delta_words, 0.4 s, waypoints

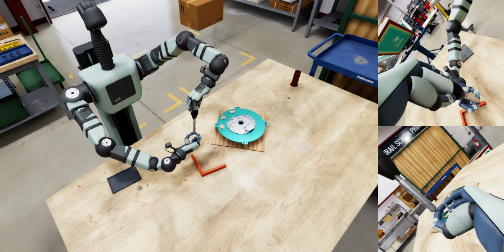R -32 838 761, 16 -16 97, 99 0 -16, 0, tips 15 34 91, 16 45 91, 5 38 53, -9 36 47. L -24 682 767, -11 99 -5, 78 12 61, 27, tips 12 -19 105, 19 -59 105, 5 -59 106, -9 -37 47. Base. Camera 983, -5 72 69, 100 7 0

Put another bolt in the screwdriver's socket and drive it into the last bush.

R down 1 tipaway 0 open 3t500493500i499506500m500500500r500500500 L up 2 tipaway 0 close 15t502471489i499515495m500516494r500500500 B500500500
